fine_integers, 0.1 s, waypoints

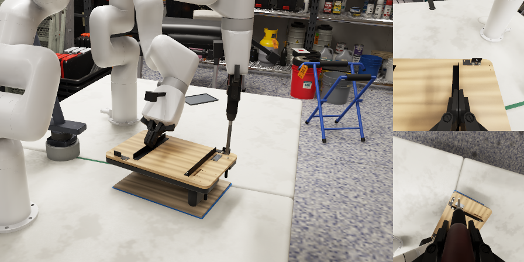R 521 -23 294, 3 2 -100, 26 -97 -1, 33. L 307 -40 127, -16 -70 -70, -98 21 1, 1. Camera 670 -1010 610, -22 89 -40, 96 26 5
52054,-2268,29388,-31036,-4089,-553,3344,30743,-4001,12714,15442,-18929,6336,117

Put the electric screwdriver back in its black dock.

52122,-2483,29788,-31034,-3966,-532,0,30806,-4073,12514,15480,-18922,6314,1517
